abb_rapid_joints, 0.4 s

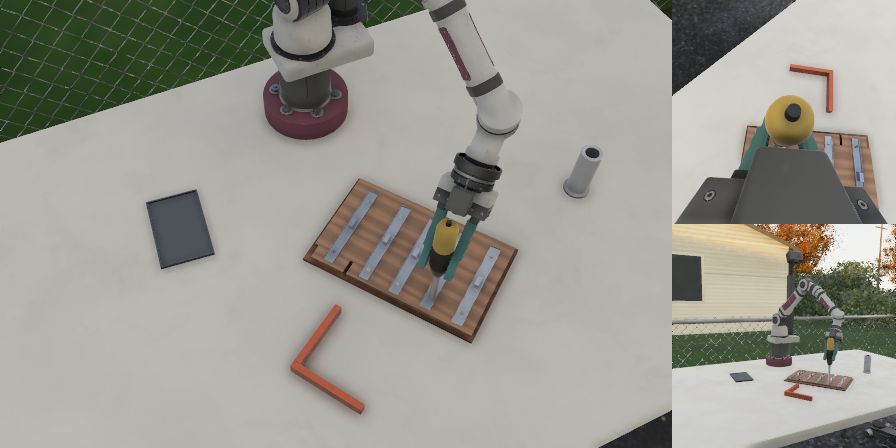R joints -16 39 94 -67 55 94, 508 1 148, 36 -50 -78, -81 -58 0, 32. Camera 942 -367 1071, -51 23 -83, 42 91 0
MoveAbsJ [-16.2,38.6,93.8,-67.5,54.7,93.6], vmax, fine, tool0;
g_MoveTo 32.4;

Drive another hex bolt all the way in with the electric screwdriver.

MoveAbsJ [-16.0,38.3,94.3,-67.6,54.5,93.6], vmax, fine, tool0;
g_MoveTo 0.0;
